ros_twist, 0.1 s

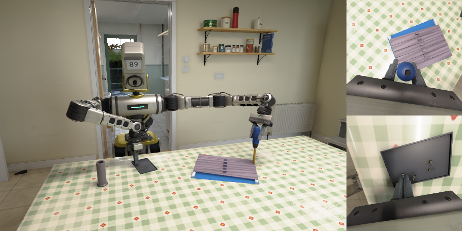R 243 -36 15, 1 0 -100, 98 22 1, 2. L 440 565 171, 23 -45 -86, -89 -46 -1, 34. Base. Camera 1322 -116 554, -93 25 -25, 26 96 0

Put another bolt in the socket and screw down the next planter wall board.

right_twist: {linear: {x: 0.000, y: 0.000, z: 0.000}, angular: {x: 0.00, y: 0.00, z: 0.00}}
right_gripper: {position: 0.000}
left_twist: {linear: {x: 0.001, y: 0.000, z: 0.021}, angular: {x: 0.00, y: 0.01, z: 0.11}}
left_gripper: {position: 0.000}
cmd_vel: {linear: {x: 0.000, y: 0.000}, angular: {z: 0.00}}
